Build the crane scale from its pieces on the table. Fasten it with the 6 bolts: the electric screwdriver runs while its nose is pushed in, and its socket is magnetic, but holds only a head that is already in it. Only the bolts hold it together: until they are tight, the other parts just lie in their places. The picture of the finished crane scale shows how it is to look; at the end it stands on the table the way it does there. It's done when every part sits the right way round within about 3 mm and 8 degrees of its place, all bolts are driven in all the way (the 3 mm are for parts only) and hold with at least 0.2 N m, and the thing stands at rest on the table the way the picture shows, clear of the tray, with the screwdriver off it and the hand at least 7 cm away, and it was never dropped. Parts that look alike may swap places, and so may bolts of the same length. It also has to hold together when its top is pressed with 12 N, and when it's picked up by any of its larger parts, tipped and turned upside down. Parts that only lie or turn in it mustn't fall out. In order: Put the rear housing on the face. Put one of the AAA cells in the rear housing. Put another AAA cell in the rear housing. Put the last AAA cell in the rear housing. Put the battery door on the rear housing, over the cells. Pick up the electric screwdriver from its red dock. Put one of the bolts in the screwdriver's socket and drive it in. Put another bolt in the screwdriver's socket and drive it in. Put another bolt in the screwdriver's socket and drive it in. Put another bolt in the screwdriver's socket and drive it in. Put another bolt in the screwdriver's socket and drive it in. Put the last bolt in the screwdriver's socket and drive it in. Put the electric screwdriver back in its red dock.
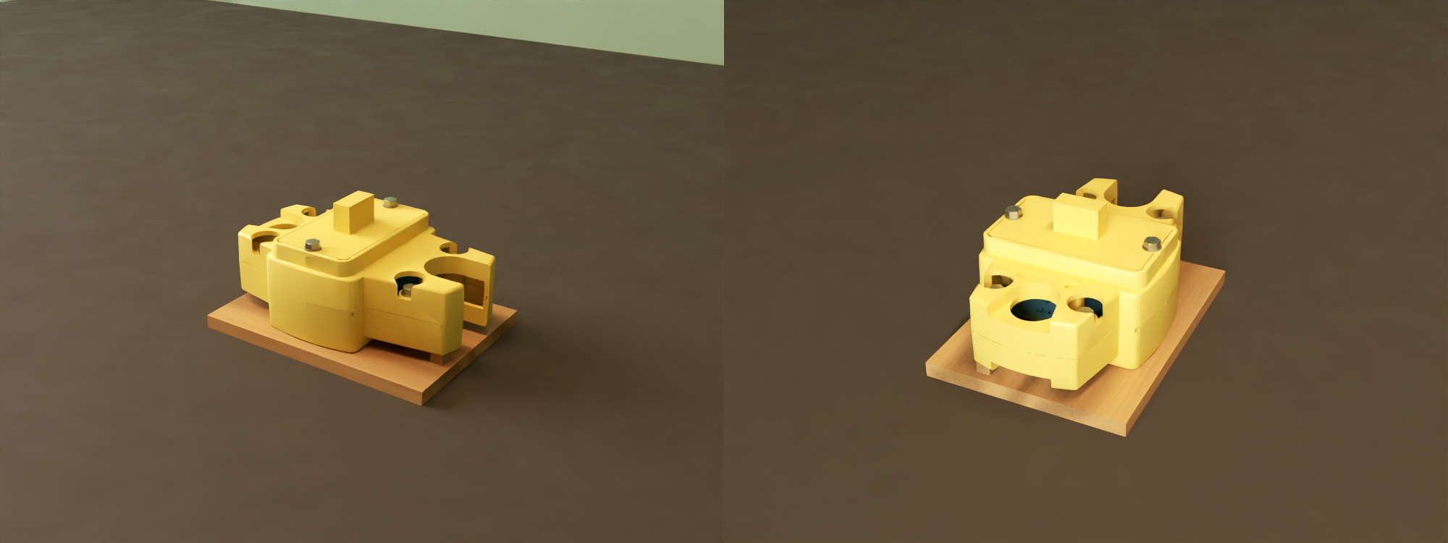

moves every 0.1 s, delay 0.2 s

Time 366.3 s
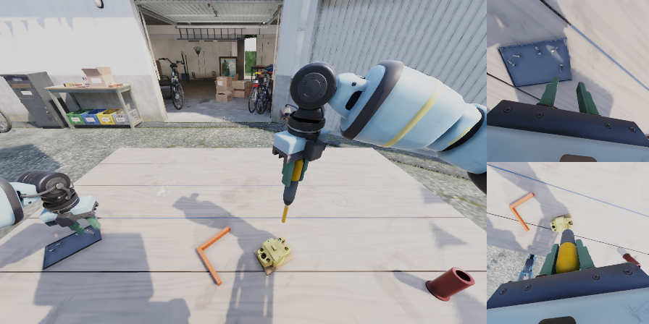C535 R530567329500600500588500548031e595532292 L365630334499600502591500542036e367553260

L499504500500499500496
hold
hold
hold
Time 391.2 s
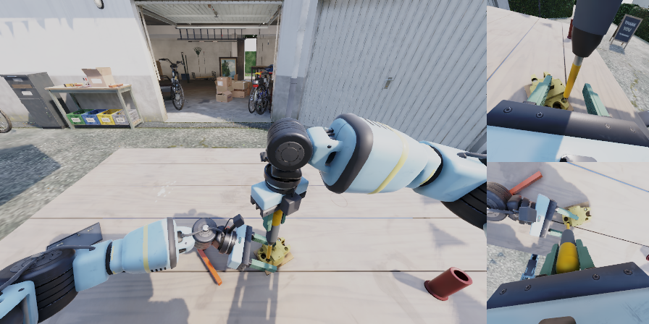C535 R519589313500600500588500548031e593543295 L523625312594532488486502401060e406590282

R500502501
R500503501
hold
hold
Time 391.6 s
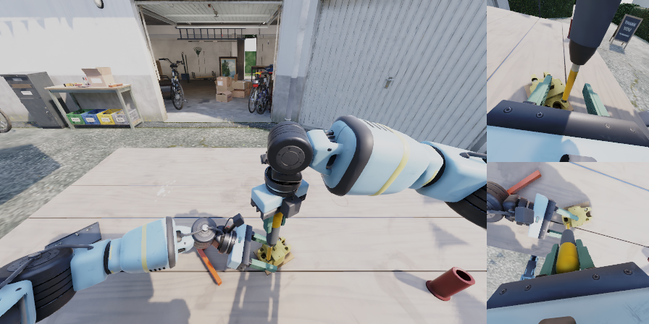C535 R519590312500600500588500548031e593542295 L523624312594532488486502401060e406589282

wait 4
R500500501
R500501502
R500503502
R500502502
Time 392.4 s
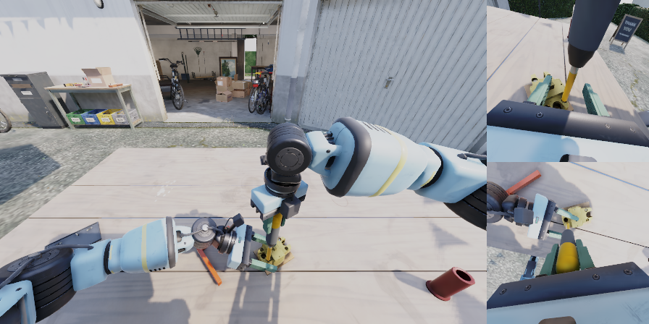C535 R519590313500600500588500548031e593542295 L523624312594532488487502401060e406589282

R500501501
R500500498
R500500497
R499500500
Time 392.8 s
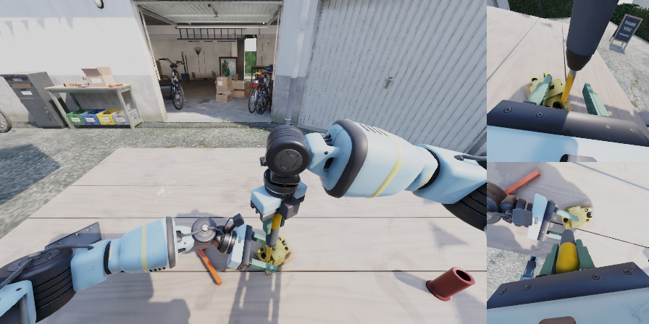C535 R519591312500600500588500548031e593543295 L523624312594532488487502401060e406589282

R499501502
R502500501
R503500499
R500500499
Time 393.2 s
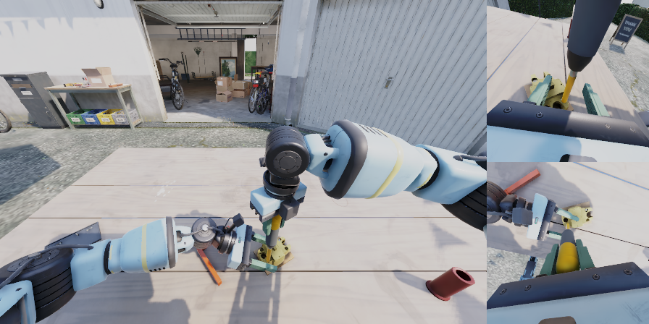C535 R519591312500600500588499548031e593543295 L523624312594532488487502401060e406589282

R498501500
R500501502
R503501503
R502501502
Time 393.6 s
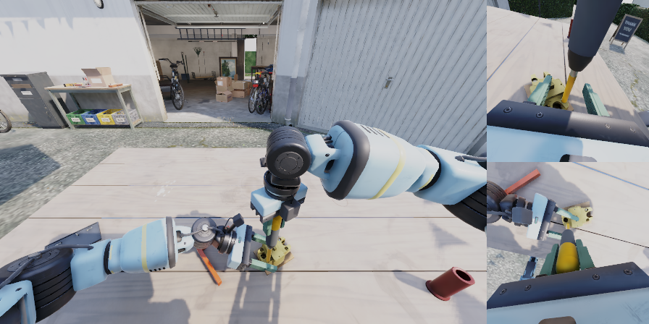C535 R519591312501600501588499548031e593543295 L523624312594532488487502401060e406589282

R499501500
R499503500
hold
R500504501
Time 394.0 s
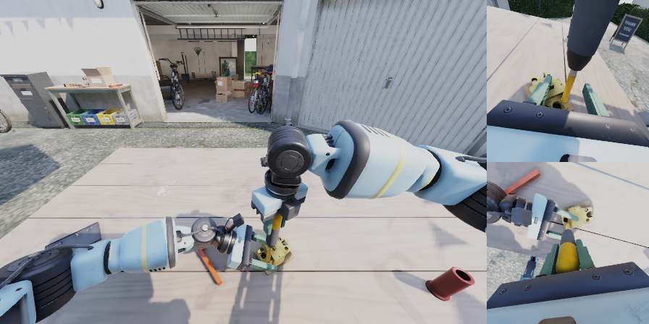C535 R519591312500600500588500548031e594543295 L523624312594532488487502401060e406589282

R500504501
hold
hold
hold
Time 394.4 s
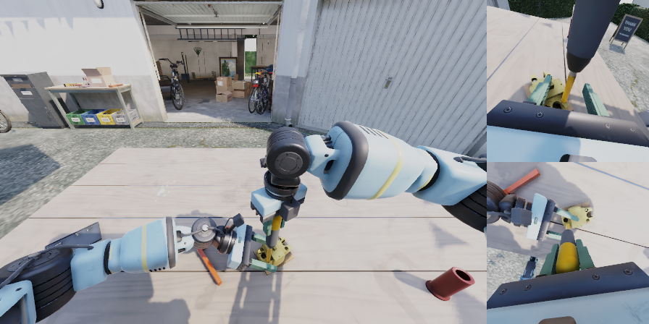C535 R519592312500600500588500548031e593544295 L523624312594532488487502401060e406589282

R500504501
hold
hold
hold
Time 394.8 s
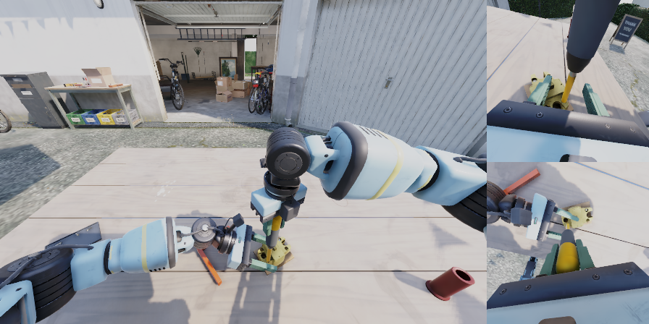C535 R519592312500600500588499548031e593544295 L523624312594532488487502401060e406589282

hold
hold
hold
hold
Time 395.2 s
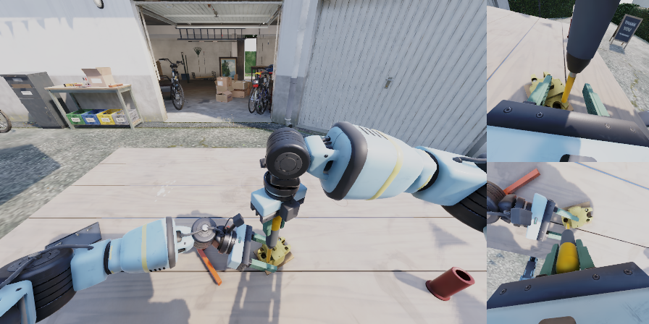C535 R519592312500600500588499548031e593544295 L523624312594532488487502401060e406589282

hold
hold
hold
hold
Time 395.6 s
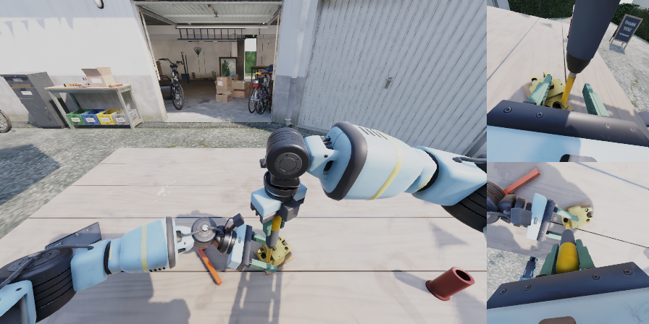C535 R519592312500600500588499548031e593544295 L523624312594532488487502401060e406589282

R500503500
R501504500
R501505501
hold
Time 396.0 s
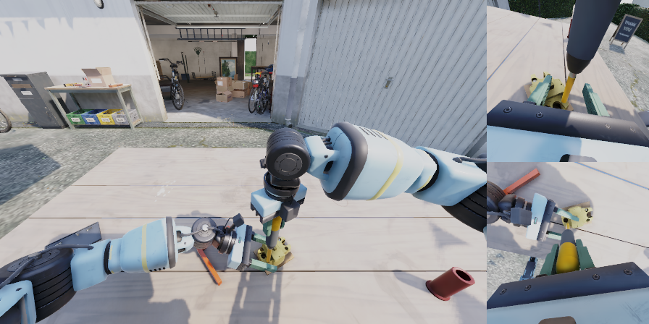C535 R519592312500600501588499548031e594544295 L523624312594532488486502401060e406589282

hold
R500504501
hold
R500505500
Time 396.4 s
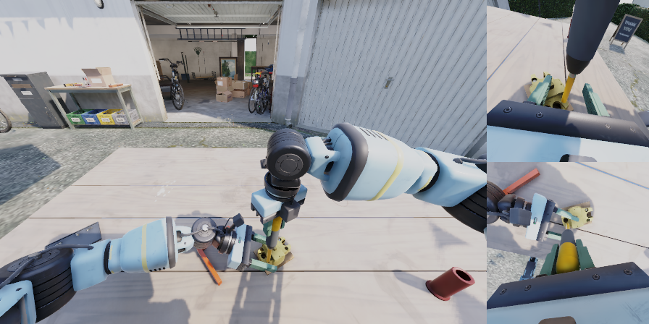C535 R519593312500600500588500548031e594544295 L523624312594532488487502401060e406589282

hold
hold
hold
hold
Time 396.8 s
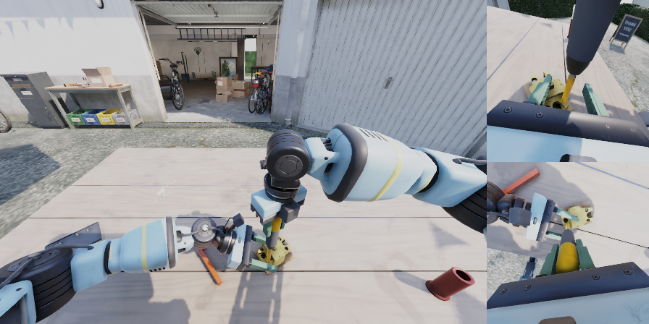C535 R519593312500600501588499548031e594544295 L523624312594532488487502401060e406589282

R500505501
hold
hold
hold
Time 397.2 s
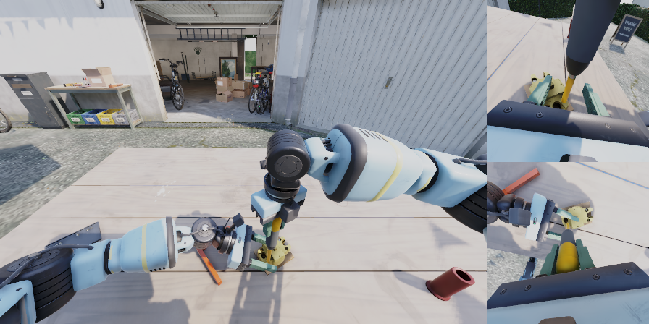C535 R519593312500600501588499548031e594544295 L523624312594532488487502401060e406589282

hold
hold
R500505501
hold
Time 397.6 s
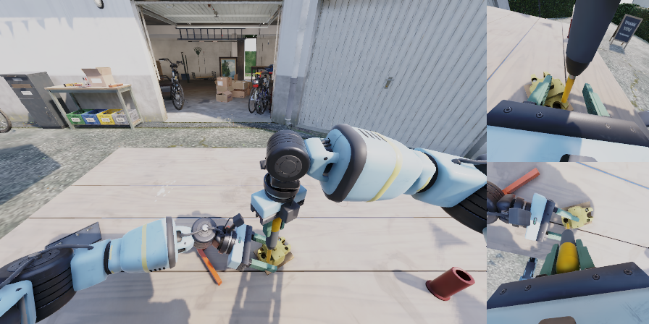C535 R519593312500600501588499548031e594544295 L523624312594532488487502401060e406589282

hold
R500505500
hold
hold
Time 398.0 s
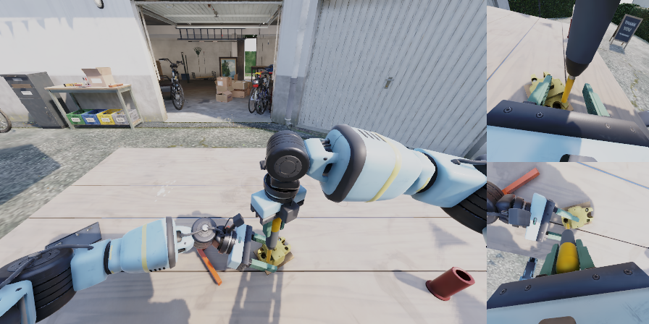C535 R519593312500600501588499548031e593545295 L523624312594532488487502401060e406589282

hold
hold
hold
hold
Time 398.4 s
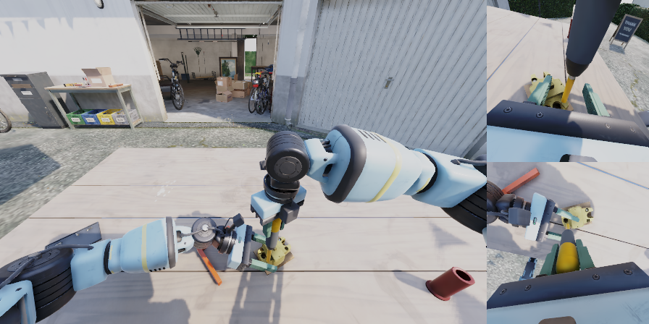C535 R519593312500600501588499548031e593545295 L523624312594532488487502401060e406589282

hold
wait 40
R501504501
R501499501
R500493500
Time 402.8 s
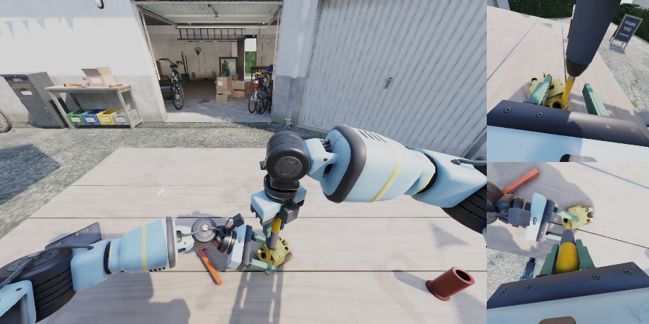C535 R519593312500600501588499548031e594545295 L523624312594532488487502401060e406589282

R500482500
R500470500e498482499
R500464500
R500464501 L499505499
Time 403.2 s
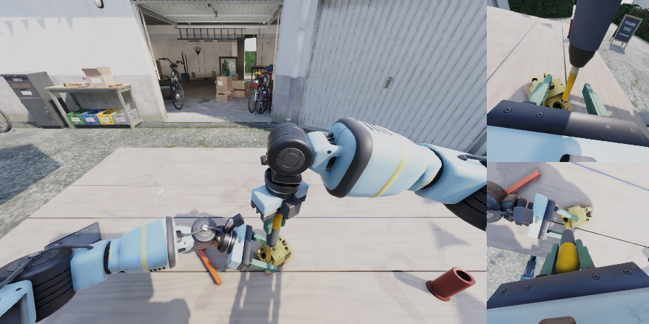C535 R519586312500600500588500548031e593541295 L523625312594532488486502401060e406590282

R500466501 L499501499
R500468501 L497496499
R500475501 L487491501499500502500e489486502
R499484500 L474489504500501503503
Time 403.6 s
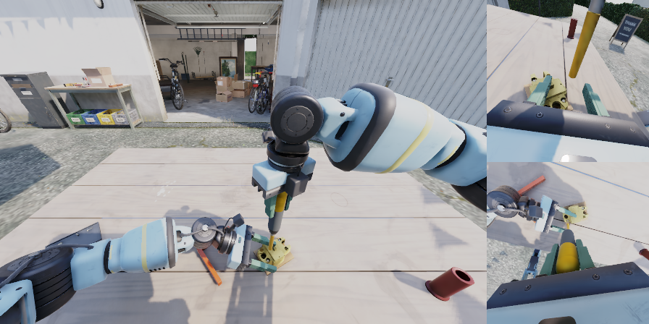C535 R519572312500600500588500548031e592534294 L523624311593533487487500401060e405588282

R499493500 L460490506501501505503
L451491506501502506494
R500499500 L447492506501502507500
L447495507501502509500
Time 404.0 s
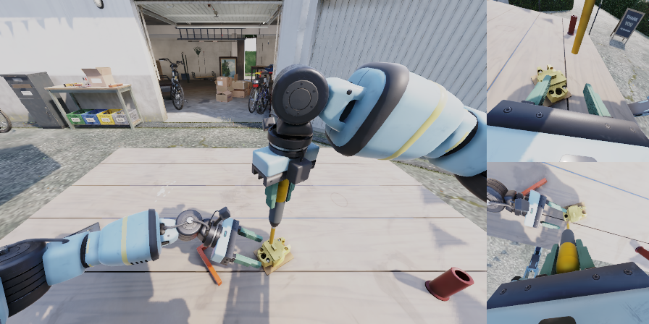C535 R519568312500600500588500548031e591532294 L507620314591540487485501401057e394580280

L446496508501502510500e473475489
L446497508501503510497
L445498508502503510507
L445499507502503511500
